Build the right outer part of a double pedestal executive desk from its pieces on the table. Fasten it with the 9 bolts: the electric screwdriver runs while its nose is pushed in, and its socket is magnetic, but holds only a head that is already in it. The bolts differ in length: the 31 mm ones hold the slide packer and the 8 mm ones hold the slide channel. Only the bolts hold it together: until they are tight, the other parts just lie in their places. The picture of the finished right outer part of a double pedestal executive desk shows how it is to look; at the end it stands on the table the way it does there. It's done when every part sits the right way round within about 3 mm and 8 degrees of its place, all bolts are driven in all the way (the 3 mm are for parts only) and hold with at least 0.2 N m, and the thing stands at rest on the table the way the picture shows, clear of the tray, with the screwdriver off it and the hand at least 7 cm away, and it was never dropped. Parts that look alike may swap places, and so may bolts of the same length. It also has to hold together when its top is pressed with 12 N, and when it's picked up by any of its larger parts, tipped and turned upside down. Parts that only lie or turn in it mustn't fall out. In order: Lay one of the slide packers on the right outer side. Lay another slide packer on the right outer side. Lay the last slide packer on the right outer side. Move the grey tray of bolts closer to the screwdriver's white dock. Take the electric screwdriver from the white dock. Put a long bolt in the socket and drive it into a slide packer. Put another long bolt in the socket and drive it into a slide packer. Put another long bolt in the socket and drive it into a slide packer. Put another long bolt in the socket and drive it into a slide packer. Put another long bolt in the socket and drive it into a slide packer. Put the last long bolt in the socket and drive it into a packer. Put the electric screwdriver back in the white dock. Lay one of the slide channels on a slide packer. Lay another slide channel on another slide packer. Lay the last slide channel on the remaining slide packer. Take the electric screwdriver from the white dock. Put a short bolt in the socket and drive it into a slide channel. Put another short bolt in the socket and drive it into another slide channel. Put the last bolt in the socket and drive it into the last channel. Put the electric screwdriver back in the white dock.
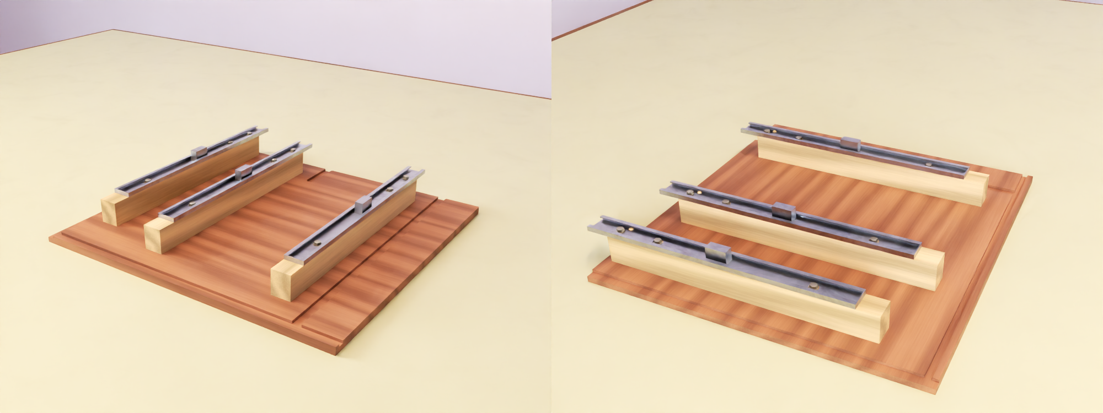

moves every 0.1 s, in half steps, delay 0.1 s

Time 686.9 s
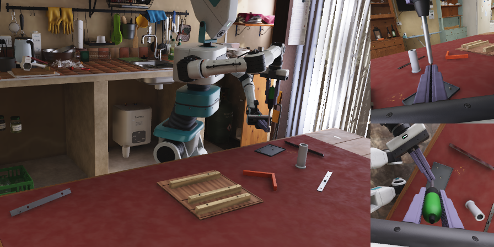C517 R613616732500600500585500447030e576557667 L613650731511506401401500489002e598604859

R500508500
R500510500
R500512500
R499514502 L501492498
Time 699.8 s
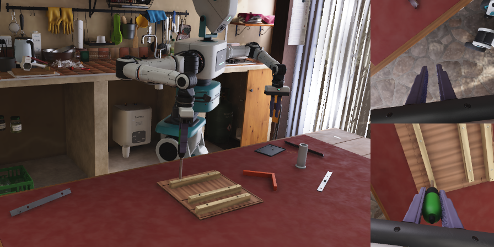C517 R505636607500600500513500401030e445567651 L633649793500600500401500488020e605565861

hold
R500508500
hold
hold
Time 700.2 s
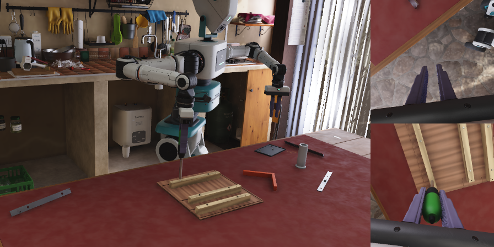C517 R505636607500600499514499401030e445567651 L633649793500600500401500488020e605565861

hold
R500508500
hold
hold
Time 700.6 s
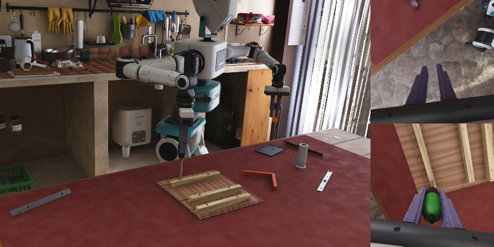C517 R505636607500600499514499401030e445567651 L633649793500600500401500488020e605565861

hold
hold
hold
hold
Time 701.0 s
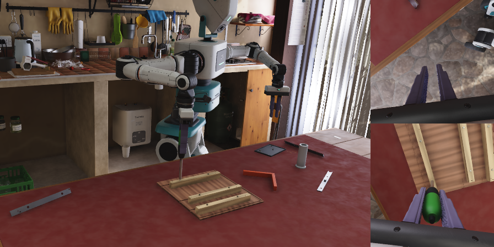C517 R505636607500600499514499401030e445567651 L633649793500600500401500488020e605565861

R500508500
hold
hold
hold
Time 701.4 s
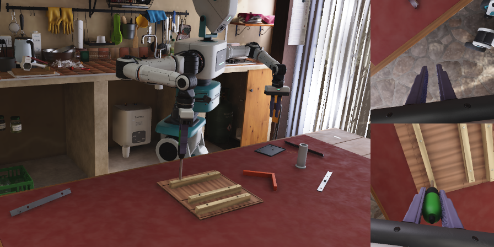C517 R505636607500600499514499401030e445567651 L633649793500600500401500488020e605565861

R500508500
hold
hold
hold
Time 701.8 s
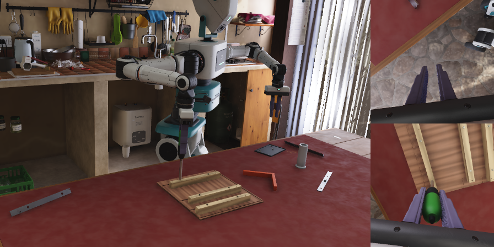C517 R505637607500600499514499401030e445567651 L633649793500600500401500488020e605565861

R498508499
hold
R500508500
hold
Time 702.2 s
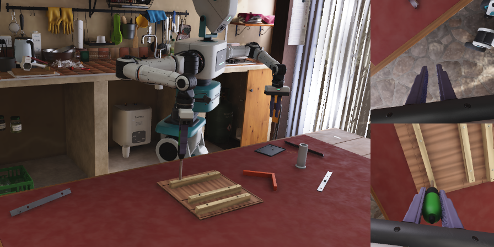C517 R505637607500600500513500401030e445567651 L633649793500600500401500488020e605565861

R500508500
hold
hold
hold
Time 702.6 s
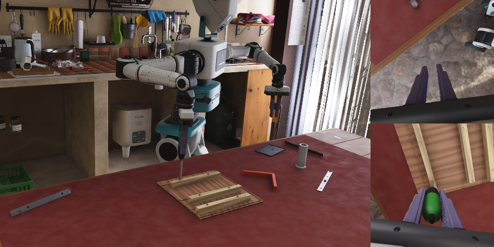C517 R505637607500600499514499401030e445567651 L633649793500600500401500488020e605565861

R500508500
hold
hold
hold
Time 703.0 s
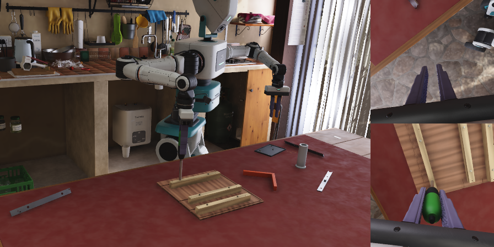C517 R505637607500600499514499401030e445567651 L633649793500600500401500488020e605565861

R500508500
hold
hold
R500508500
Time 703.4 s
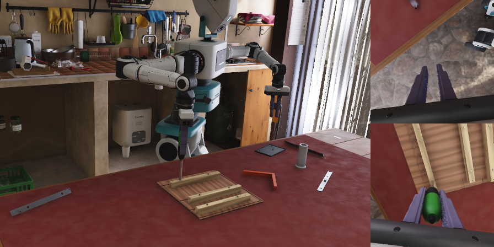C517 R505637607500600499514499401030e445567651 L633649793500600500401500488020e605565861

hold
R500508500
hold
R498508499
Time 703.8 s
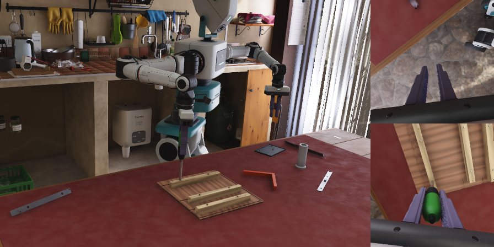C517 R505637607500600499514499401030e445567651 L633649793500600500401500488020e605565861

hold
R500508500
hold
R500508500
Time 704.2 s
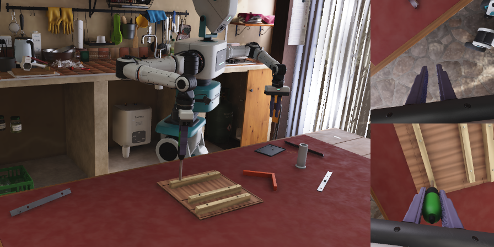C517 R505638607500600500514500401030e445567651 L633649793500600500401500488020e605565861

hold
hold
R500508500
hold
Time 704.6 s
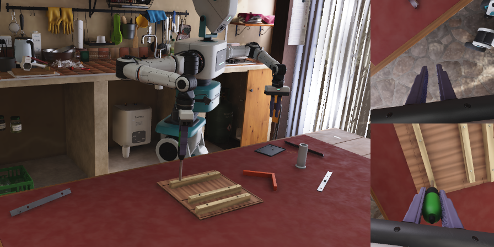C517 R505638607500600499514499401030e445567651 L633649793500600500401500488020e605565861

R500508500500502500500
hold
hold
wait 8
R499508497503500499500
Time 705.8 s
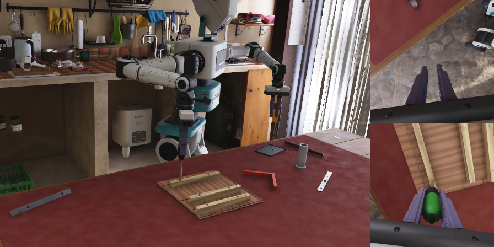C517 R505638607500600499514499401030e445567651 L633649793500600500401500488020e605565861

R491504485514500493500
R484498473526500486500
R482502468532500484500
R485508469532500484500e528514467
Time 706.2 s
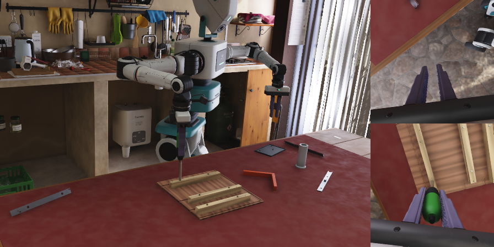C517 R503637603508599514514513402030e448568647 L633649793500600500401500488020e605565861

R485512469529500485500 Le500500500
R486508472526500486500
R491482481517500492500
R498454490
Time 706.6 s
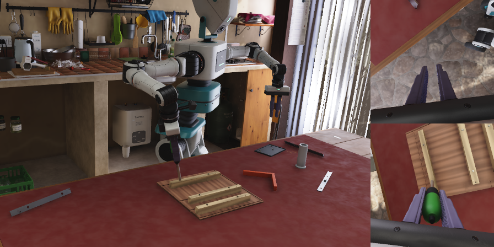C517 R499638596519591536516533407030e456570639 L633649793500600500401500488020e605565861

R500460500498498499500
R499484502
hold
hold
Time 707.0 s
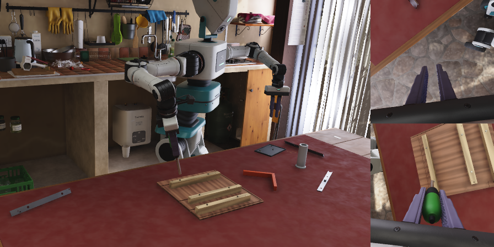C517 R499632596519591536517533407030e455569640 L633649793500600500401500488020e605565861

hold
hold
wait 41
R504498502 L501500498500500500514
R521496512499500502500 L503502488500498500500
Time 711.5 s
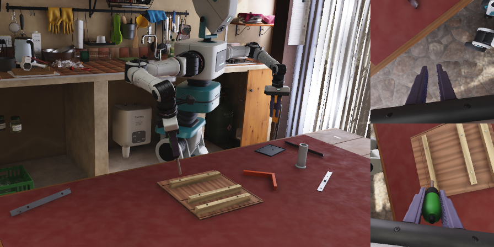C517 R500632596519591536517533407030e455569639 L633649793500600500401500488020e605565861

R540494523 L507504479500494500500
R558490533497500503500 L512506473500492500500
R571486541495500502500 L514508469500490500500
R580484545495500502500 L515510463500488500500
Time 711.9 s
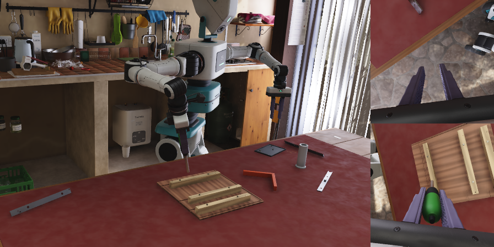C517 R512630603517593533517530406030e455568640 L636651787500600501402500482034e609566855

R584486547495502502500 L517512457500486500500
R588486549495500502500e518504484 L521512453500484500500
R588484549495500502500 L523512449498484499500
R588484549495500502500 L522510446498484499500
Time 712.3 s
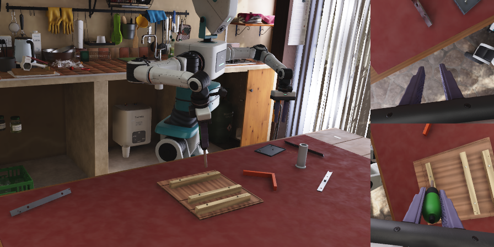C517 R531628613515595528515526405030e459568636 L640653777499600500404499471034e615568845

R587486550495500502500 L522510446500484500500
R587486550495500502500 L521510448501484498500
R590484549495500502500 L523510449499484497500
R590484549494500504500 L524512447498484499500
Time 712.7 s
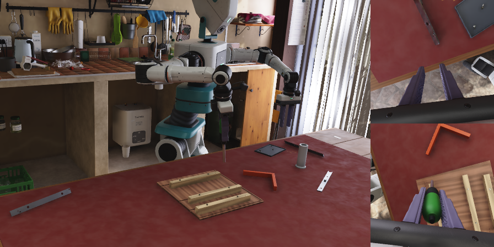C517 R551625624513596524515522404030e471567629 L645655765500600501409500459034e620569833

R591484550494500504500 L521512448500484500500
R591486552493500501500e584494470 L519510447500484500500
R587488550493500501500 L521510448499484497500
R585486550495500502500e591490480 L522512451499484497500
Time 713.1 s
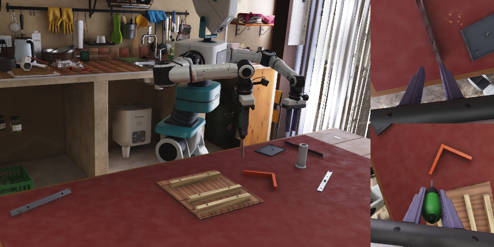C517 R570622636510598518514517402030e490566622 L650658753499600500414500448034e622571820

R583486549495500502500 L521512453498484499500
R585484550493500501500e600490493 L518514455498486499500
R586484548493500501500 L515518463501488498500
R588482549495500502500e608484509 L514516469501490498500
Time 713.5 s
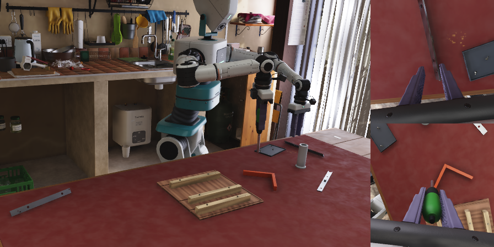C517 R589619647507599513514512402030e513565620 L654661744499600500421500439034e622573808

R590484549495500502500 L511516476498492499500e499520473
R590484549493500501500e606482528 L508516482498496499500
R588486549492500503500 L505516489500498500500e499516487
R589480547493500501500 L505508494
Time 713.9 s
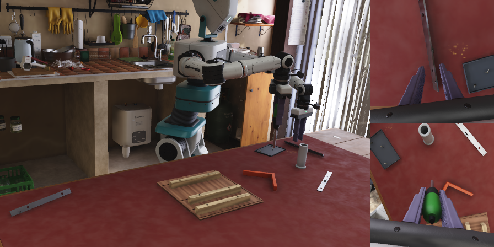C517 R609616658504600509514508401030e537561626 L656665740499600500423499436034e621577803

R585486550495500502500 L500510500
R585488550493500501500 L499512502
R583488549493500501500
R580486545493500501500 L500504500
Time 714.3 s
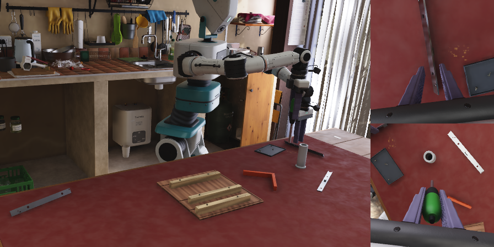C517 R628613669502600504513503401030e558557640 L656667740499600500423500436034e621578803

R576488541495500502500 L500504500
R560496532496500500500
R543504522
R525508509498500499500
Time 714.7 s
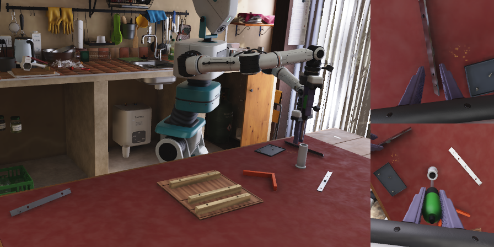C517 R642612676501600500513500401030e570556654 L656667740499600500423500436034e621578802

R512510503
R504510500 L500500500500498500500
R500506500
hold
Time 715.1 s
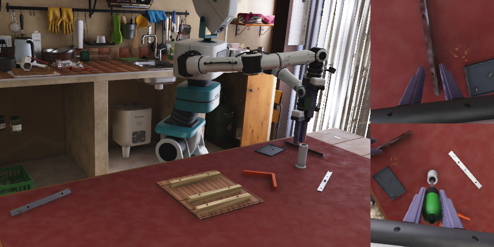C517 R643614676500600500513500401030e572557656 L656667740499600500424500435034e621578802

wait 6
R500500500
R500504500
R501510498
R503518499
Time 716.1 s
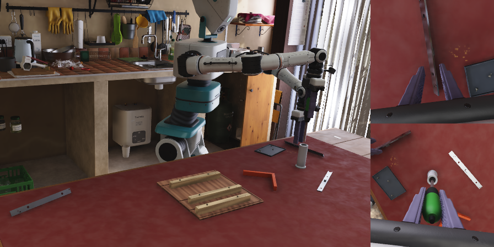C517 R643615676501600500513500401030e572557656 L656667740499600500424500435034e621578802

R502526501
R499536502
R499544502
R500556500
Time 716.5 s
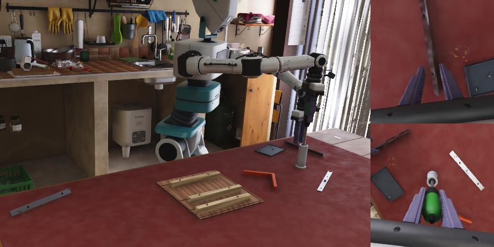C517 R644622676501600500513500401030e572561655 L656667740499600500424500435034e621578802

R500566500
R499566497
R499558497
R500544500
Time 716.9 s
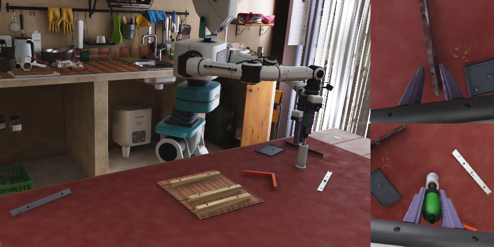C517 R644636676500600500513500401030e572568654 L656667740499600500424500435034e621578802

R500530500
R500518500
R500512500
R500508500
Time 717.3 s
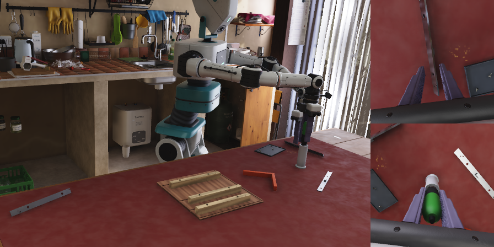C517 R644643676500600500513500401030e572571655 L656667740499600500424500435034e621578802

R500506500
hold
hold
hold
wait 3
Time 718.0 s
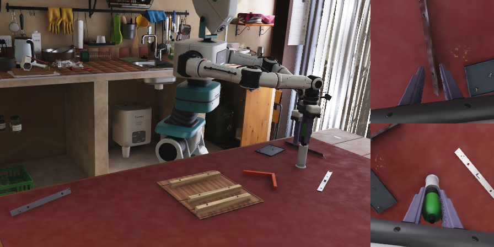C517 R644644676500600500513500401030e572571655 L656667740499600500424500435034e621578802

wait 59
R501502498500500500530
hold
hold
hold
hold
R499500502
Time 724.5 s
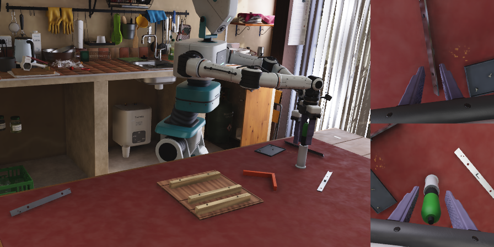C517 R644644676500600500513500401060e572571655 L656667740499600500424500435034e621578802

hold
R500492500 L500506500
R498482499 L500512500
R498466499 L500518500
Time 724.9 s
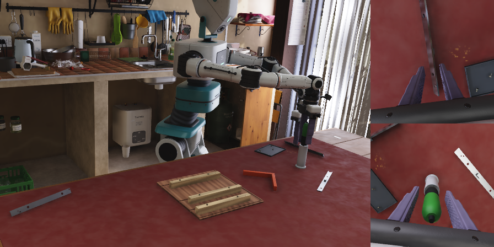C517 R643642676500600500513500401060e571570654 L656669740499600500424500435034e621579802

R497452501 L500522500
R499440502 L499520502
R502432501 L499516502
R500428500 L500510500
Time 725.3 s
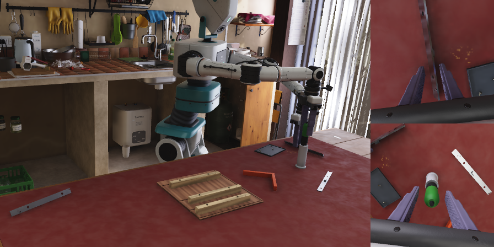C517 R643629676501600500513500401060e571564654 L656673740499600500424499435034e621581801

R500432500 L500506500
R500440500 L500504500
R500450500 L500504500
R500468500
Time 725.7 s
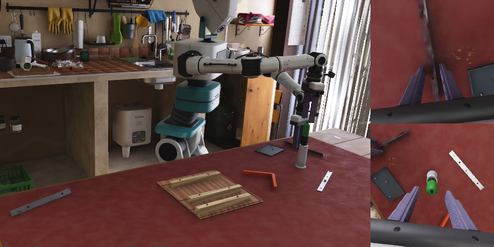C517 R643616676501600500513500401060e571558655 L656674740499600500424499435034e620582801

L500502500
hold
L500500500500500500466
hold
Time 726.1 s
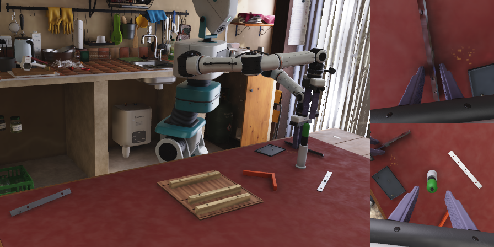C517 R643614676500600500513500401060e572557656 L656674740499600500424500435034e620582801

hold
hold
hold
hold
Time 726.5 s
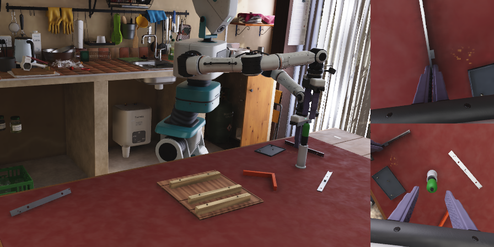C517 R643614676500600500513500401060e572557656 L656674740499600500424500435004e620582801

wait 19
R495498502503502499466 L501496498
R483492508508504497500 L501486498
R470486513513508495500 L499470497498500499500
R462484516520512496500 L495452498
